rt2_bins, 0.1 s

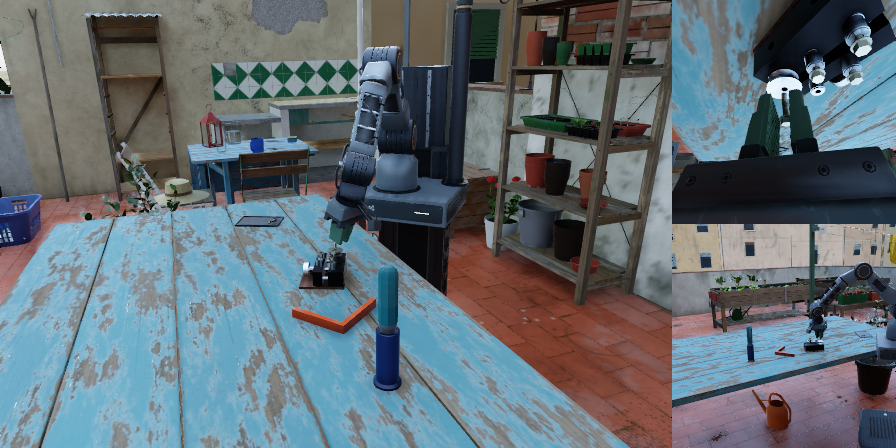R 524 8 862, -7 -31 -95, 96 -27 2, 14. Base. Camera 1533 494 1277, -85 -42 -32, -43 90 -3

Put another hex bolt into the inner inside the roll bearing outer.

0 129 128 126 128 128 128 234 128 128 128
